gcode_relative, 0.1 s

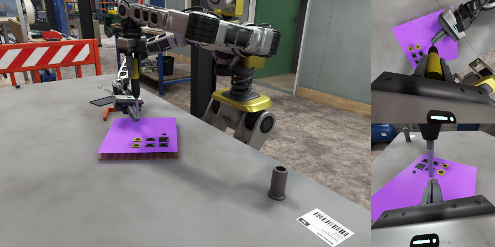R 442 -36 76, 8 93 -36, 98 0 21, 2. L 440 -25 258, 0 0 -100, -87 -50 0, 30. Base. Camera 836 921 485, -50 -77 -39, -84 55 0

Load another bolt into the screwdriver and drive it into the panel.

T1 G91 G1 X0.1 Y0.0 Z0.4 A0.0 B0.0 C0.0 S0.3
T2 G91 G1 X0.2 Y-0.2 Z-1.5 A0.0 B0.0 C0.0 S20.5
